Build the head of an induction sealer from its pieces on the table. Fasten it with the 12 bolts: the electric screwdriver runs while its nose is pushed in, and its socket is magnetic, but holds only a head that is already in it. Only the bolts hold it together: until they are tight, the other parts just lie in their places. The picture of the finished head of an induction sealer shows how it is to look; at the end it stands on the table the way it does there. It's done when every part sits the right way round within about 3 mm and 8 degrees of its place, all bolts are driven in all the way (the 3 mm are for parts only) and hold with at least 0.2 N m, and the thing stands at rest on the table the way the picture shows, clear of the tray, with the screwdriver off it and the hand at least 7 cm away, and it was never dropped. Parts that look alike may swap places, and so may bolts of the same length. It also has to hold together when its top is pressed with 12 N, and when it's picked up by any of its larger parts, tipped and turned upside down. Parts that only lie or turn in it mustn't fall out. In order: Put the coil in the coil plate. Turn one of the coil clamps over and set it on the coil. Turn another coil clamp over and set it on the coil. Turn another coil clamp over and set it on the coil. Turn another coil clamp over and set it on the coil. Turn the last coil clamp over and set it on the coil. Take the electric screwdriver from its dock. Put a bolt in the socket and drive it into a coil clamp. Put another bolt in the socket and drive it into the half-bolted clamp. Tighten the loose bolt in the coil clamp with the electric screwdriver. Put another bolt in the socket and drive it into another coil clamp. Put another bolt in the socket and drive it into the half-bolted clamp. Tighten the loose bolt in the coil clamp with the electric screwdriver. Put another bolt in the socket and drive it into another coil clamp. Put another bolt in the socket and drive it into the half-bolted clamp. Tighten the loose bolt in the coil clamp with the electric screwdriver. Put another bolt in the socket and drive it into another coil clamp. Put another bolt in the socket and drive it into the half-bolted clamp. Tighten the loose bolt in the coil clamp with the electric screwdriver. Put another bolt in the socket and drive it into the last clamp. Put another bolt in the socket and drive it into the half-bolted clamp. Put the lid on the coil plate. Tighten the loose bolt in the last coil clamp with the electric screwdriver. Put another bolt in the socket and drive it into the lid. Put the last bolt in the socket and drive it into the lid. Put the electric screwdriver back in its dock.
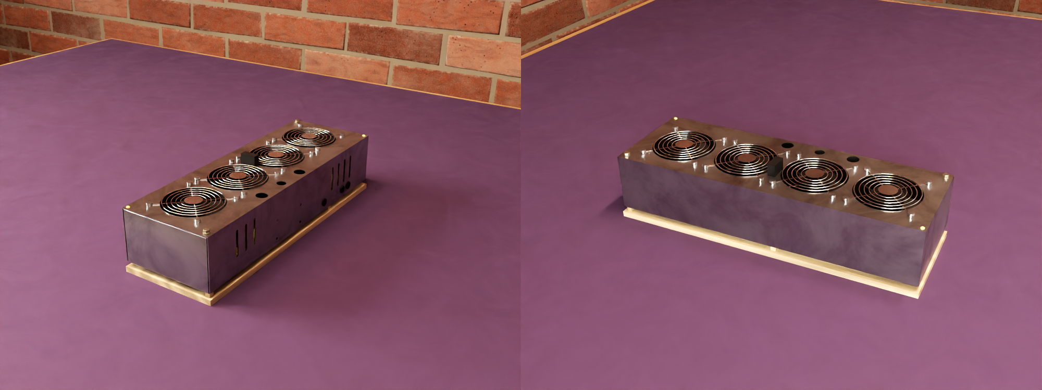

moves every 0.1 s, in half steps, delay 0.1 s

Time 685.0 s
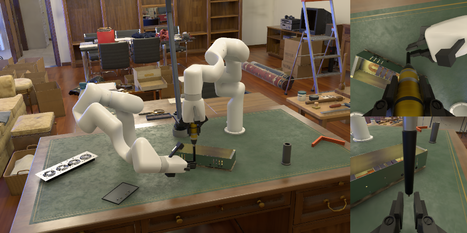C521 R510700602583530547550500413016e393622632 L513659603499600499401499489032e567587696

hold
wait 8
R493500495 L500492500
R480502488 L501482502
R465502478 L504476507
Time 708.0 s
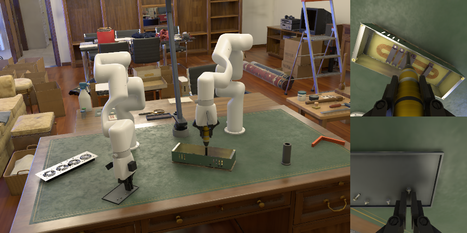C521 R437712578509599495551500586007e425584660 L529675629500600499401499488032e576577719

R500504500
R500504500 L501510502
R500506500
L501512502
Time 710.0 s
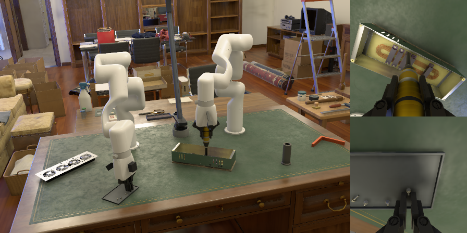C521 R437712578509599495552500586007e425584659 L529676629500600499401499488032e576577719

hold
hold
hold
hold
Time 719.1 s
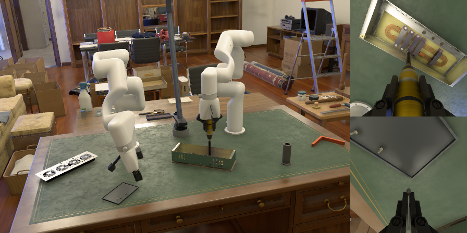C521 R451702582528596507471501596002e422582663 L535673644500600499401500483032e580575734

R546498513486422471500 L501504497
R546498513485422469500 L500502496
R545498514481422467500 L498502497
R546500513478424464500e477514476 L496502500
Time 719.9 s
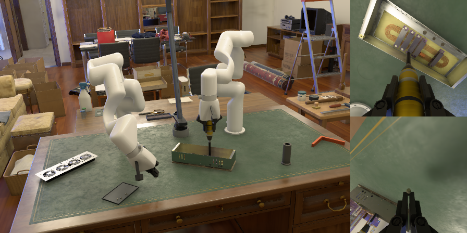C521 R470701588553581525415550517002e416587655 L535674644500600498401500484032e580575734

R545502514467436457500 L502500495
R545500514464438456500 L499502498
R545498514463440454500 L496502500
R545498511460442454500 L498502501
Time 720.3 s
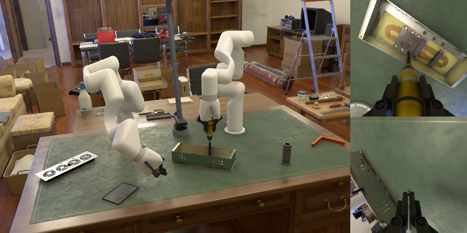C521 R479701591563570532437571468002e411592649 L535674643500600499401500483032e580575733

R545498511458444450500e461538467 L501502502
R548498512455446449500 L501502502
R544498512455450449500
R546498516455454449500
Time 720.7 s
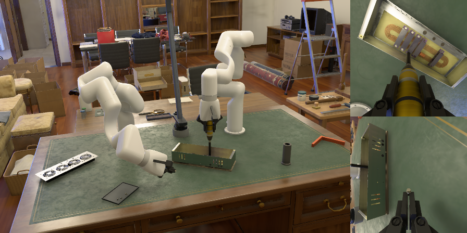C521 R488701594572557539484569430002e403600643 L535674644500600499401500483032e580575734

R544498512452458447500
R545498511450458443500
R546498513451462445500
R544498512449466446500
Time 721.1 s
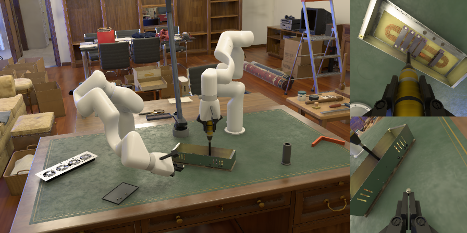C521 R497700596579542544528539412002e396611637 L535674644500600499401500483032e580575734

R546498516451472450500
R548498516460480458500
R546496520474486471500
R536496519
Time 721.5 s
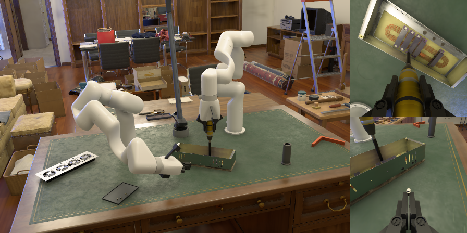C521 R507700600582531547549502413002e393621632 L535674644500600499401500483032e580575734

R520498512
R509500508500500500500
hold
R500500500
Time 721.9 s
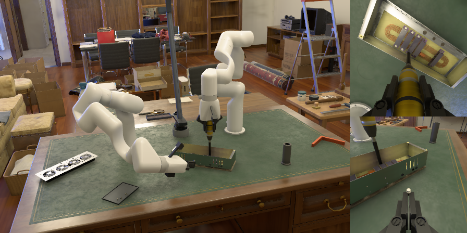C521 R510700602583530547550500413002e393622632 L535674644500600499401500483032e580575733

hold
hold
hold
hold
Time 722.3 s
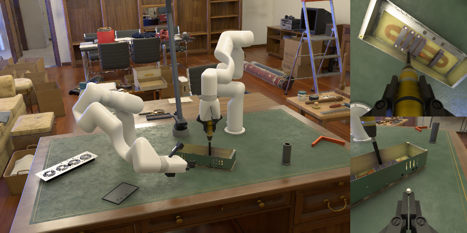C521 R510699602583530547550500413002e393622632 L535674644500600499401500483032e580575734

hold
hold
hold
hold
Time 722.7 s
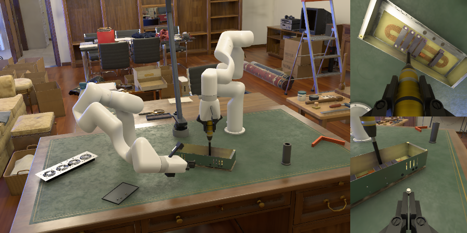C521 R510699602583530547550500413002e393622632 L535674644500600499401500483032e580575734

hold
hold
hold
hold
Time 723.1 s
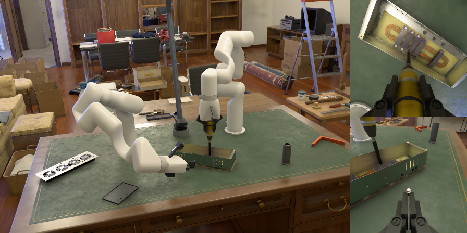C521 R510699602583530547550500413002e393622632 L535674644500600499401500483032e580575734

hold
hold
hold
hold
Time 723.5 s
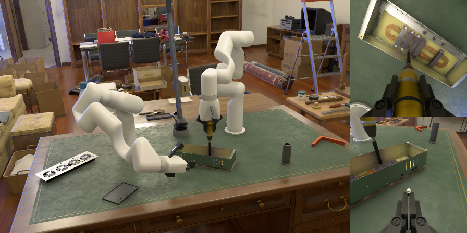C521 R510699602583530547550500413002e393622632 L535674644500600499401500483032e580575734

hold
hold
hold
hold
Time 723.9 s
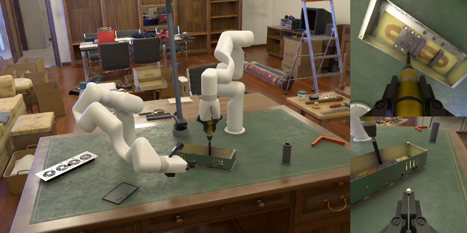C521 R510699602583530547550500413002e393622632 L535674644500600499401500483032e580575734

hold
hold
hold
hold
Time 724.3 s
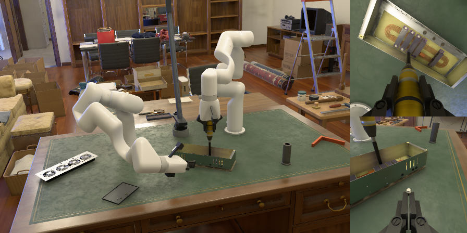C521 R510699602583530547550500413002e393622632 L535674644500600499401500483032e580575734

hold
hold
hold
hold
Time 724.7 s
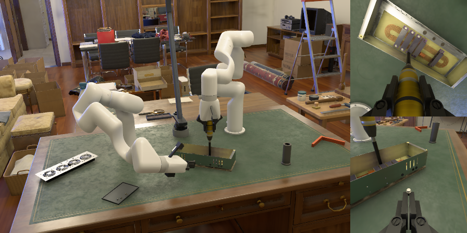C521 R510699602583530547550500413002e393622632 L535674644500600499401500483032e580575734

hold
hold
hold
L501508502
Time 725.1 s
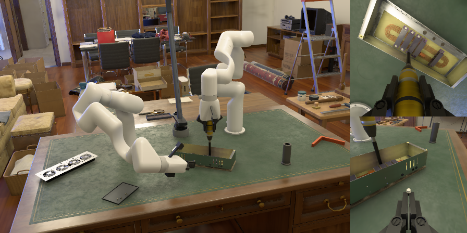C521 R510699602583530547550500413002e393622632 L535674644500600499401500483032e580575734

L501512502
L501514502
L502514503
L502514503
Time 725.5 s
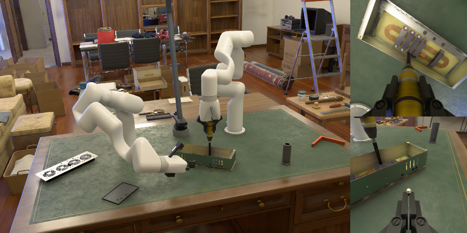C521 R510699602583530547550500413002e393622632 L535675644500600499401499483032e580575733

hold
L501510502
hold
hold
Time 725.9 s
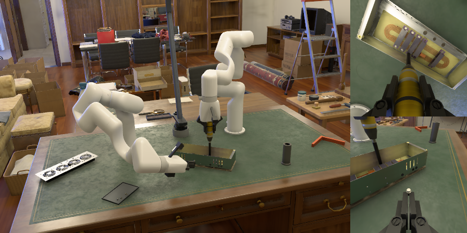C521 R510699602583530547550500413002e393622632 L535675644500600499401499483032e580575733

L501510502
L501512502
hold
hold
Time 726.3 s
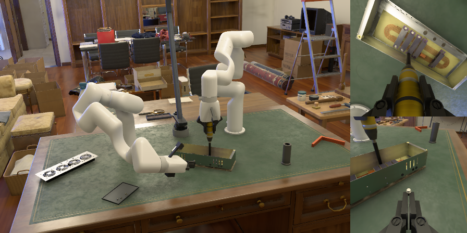C521 R510699602583530547550500413002e393622632 L535676644500600499401499483032e580575733

hold
hold
hold
hold
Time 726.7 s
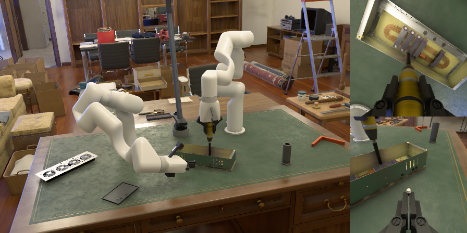C521 R510699602583530547550500413002e393622632 L535676644500600499401499483032e580575733

hold
hold
hold
L501510502
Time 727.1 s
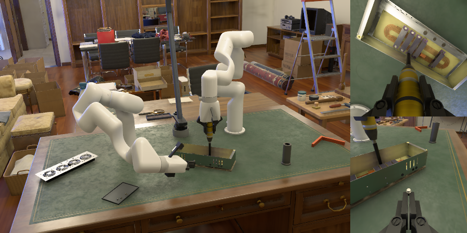C521 R510699602583530547550500413002e393622632 L535676644500600499401499483032e580575733

hold
hold
hold
hold
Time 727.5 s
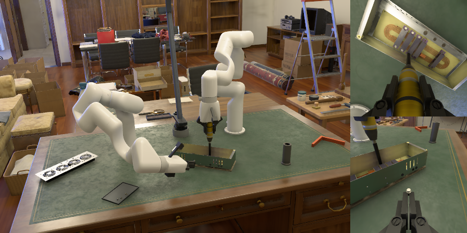C521 R510699602583530547550500413002e393622632 L535676644500600499401500483032e580575733

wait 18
L501508502
L501502502
L501498502
L498498501500496500500
L497498499500492500500
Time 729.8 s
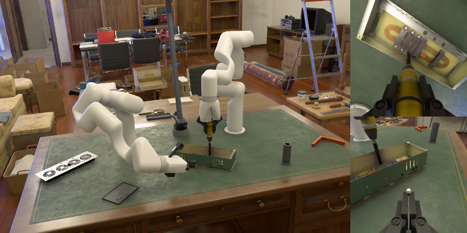C521 R510699602583530547550500413002e393622632 L535675644500600499401499483032e580575733

L498496497500492500500
L498494497501494502500
L498492497
L498490497
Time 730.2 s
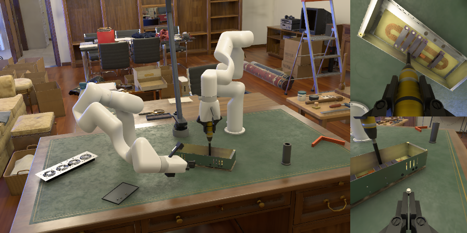C521 R510699602583530547550500413002e393622632 L535675643500600499402500478032e580575733

hold
L499490498
hold
hold
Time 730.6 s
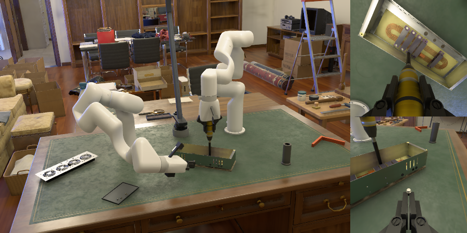C521 R510699602583530547550500413002e393622632 L535674643500600500402500478032e580575733

hold
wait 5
L497486499
L497470499
L499444498
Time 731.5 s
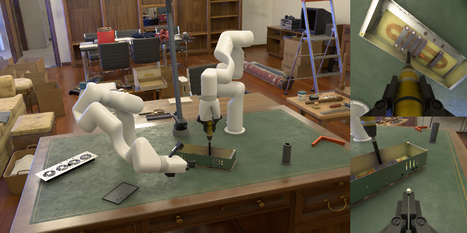C521 R510699602583530547550500413002e393622632 L535672643500600500402500478032e580575734

L502428499
L493418483
L481424470502502499500
L468444442502504499500
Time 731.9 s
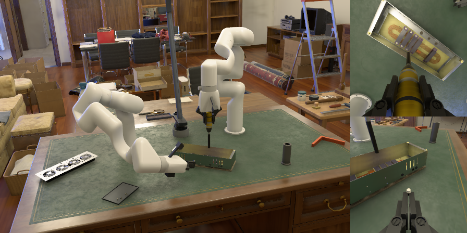C521 R510699602583530547550500413002e393622632 L533658641499600499402499478032e580575735

L456462422502506499500
L452484410502508499500
L447490406499508498500
L449496409497508499500
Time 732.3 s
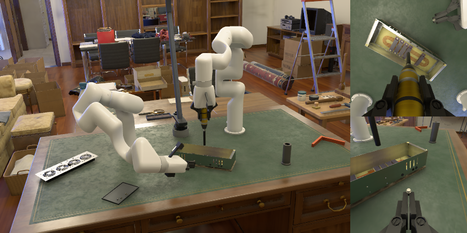C521 R510699602583530547550500413002e393622632 L525651625500600500401500483032e575578716

L450498411498506501500
L458500421498506501500
L464508433
L473512453498504501500
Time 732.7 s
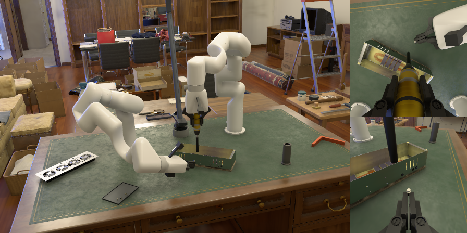C521 R510700602583530547550500413002e393622632 L515652608500600500401500487032e568585699

L486514471
L493510488
hold
L500498500
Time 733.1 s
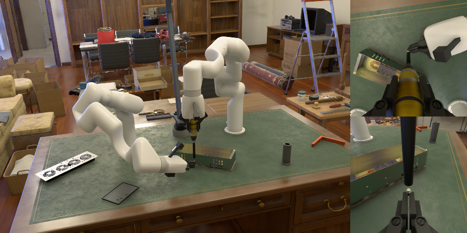C521 R510699602583530547550500413002e393622632 L513655603500600499401500489032e567587695

hold
hold
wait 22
L500500500
L501506502
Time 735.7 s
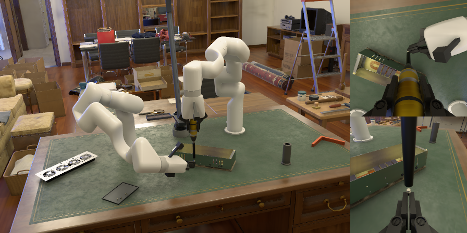C521 R510699602583530547550500413002e393622632 L513654603500600499401500489032e567587696

L501512502
L501514502
L500510500
L501508502
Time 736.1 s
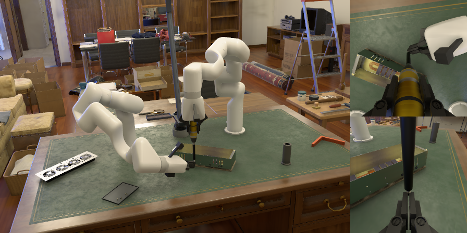C521 R510699602583530547550500413002e393622632 L513657603500600499401500489032e567587696

L500504500
hold
R500498500
L500500500
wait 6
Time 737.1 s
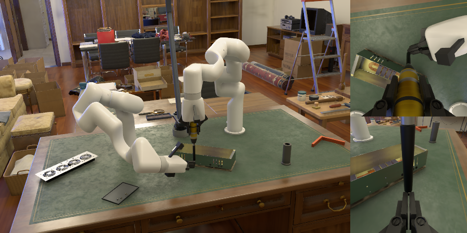C521 R510699602583531547550500413002e393622632 L513658603500600499401500489032e567587696

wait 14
L500502500500502500500
L499502498500518500500
L499502498500536500500
L499500498500552500500
L500500500500560500500
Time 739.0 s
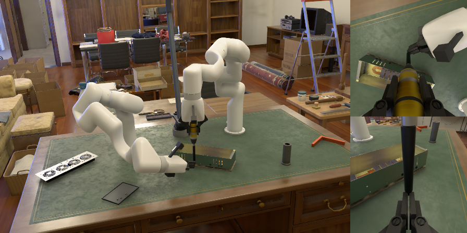C521 R510700602583531547550500413002e393622632 L513658603500600499401500511032e567587695

L500500500500566500500
L498500501500564500500
L500500500500532500500
L502502499500498500500
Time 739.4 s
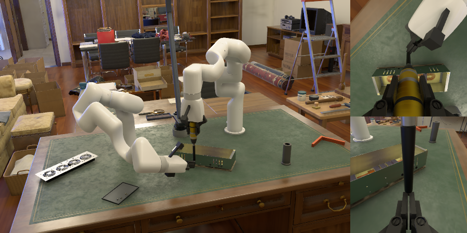C521 R510699602583531547550500413002e393622632 L513658603500600499412500548032e568588694

L500502500500508500500
L500500500500546500500
L499500503500570500500
L501500502500576500500
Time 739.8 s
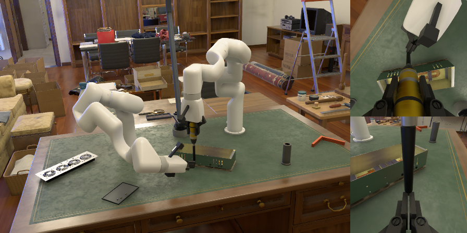C521 R510699602583531547550500413002e393622632 L513658603499600500426500567032e569588694

L501502502500578500500
L500502500500574500500
L500502500500542500500
L499500498500498500500
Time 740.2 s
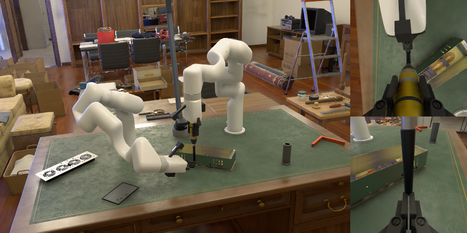C521 R510699602583531547550500413002e393622632 L513658603499600500464500593032e570588694

L499498498
L499496498
L499496498
L499496498
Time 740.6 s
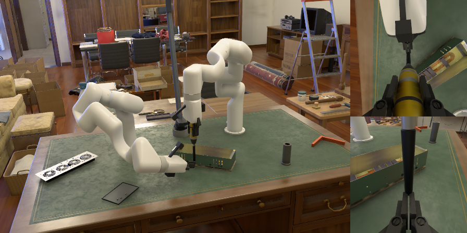C521 R510699602583530547550500413002e393622632 L513658603499600500458500591032e570588693

hold
hold
hold
hold
hold
hold
hold
hold
hold
hold
hold
L500494500
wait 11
L501498497
L502500499
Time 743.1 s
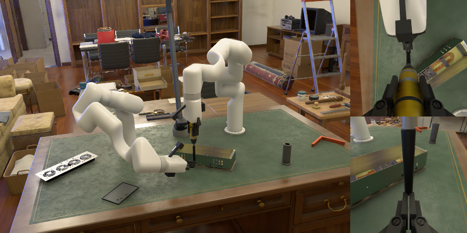C521 R510699602583530547550500413002e393622632 L512658603499600500458500591032e570588693

L502502499
R500502500500500500514
R501502502500500500510 L500500500
hold
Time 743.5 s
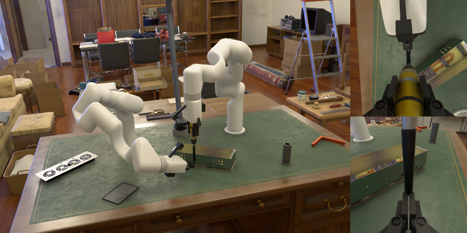C521 R510699602583530547549500413002e393622632 L513658603499600500458500591032e570588693

hold
hold
hold
hold
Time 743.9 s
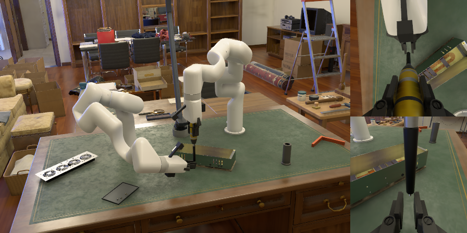C521 R510700602583530547550500413016e393622632 L513658603499600500458500591032e570588693

hold
hold
hold
hold
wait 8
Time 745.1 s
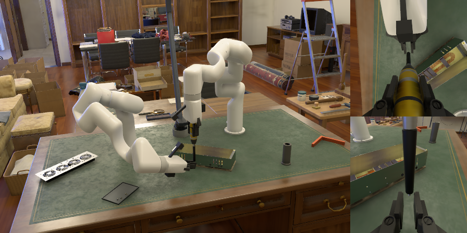C521 R510700602583530547549500413016e393622632 L513658603499600500458500591032e570588693

hold
hold
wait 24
R496500497 L500494500
R485500490 L500484500
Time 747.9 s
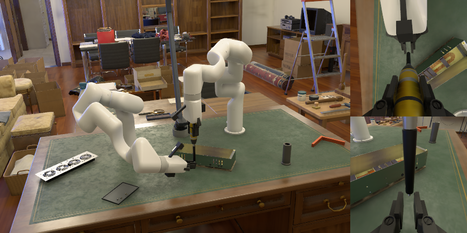C521 R510700602583530547550500413016e393622632 L513658603499600500458500591032e570588693

R471502482 L500476504
R459502477 L504476516
R459500480 L511486535
R467496482505502504500 L522494556
